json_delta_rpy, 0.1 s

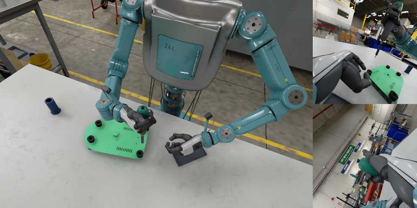R 499 54 1095, -47 78 42, 86 51 0, 0, tips 64 96 78, 21 31 76, 5 29 62. L 464 91 873, -8 -89 -45, -98 15 -12, 4, tips 18 -33 107, 18 -60 108, 7 -43 74. Base. Camera 790 129 1490, -61 -19 -77, -38 92 7

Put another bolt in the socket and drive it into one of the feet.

{"right": {"position": {"x": 2.8, "y": -1.7, "z": -14.6}, "rotation": {"roll": 0.1, "pitch": 0.1, "yaw": -2.0}}, "left": {"position": {"x": -5.1, "y": 7.5, "z": -7.2}, "rotation": {"roll": 5.6, "pitch": -1.2, "yaw": -0.8}}}
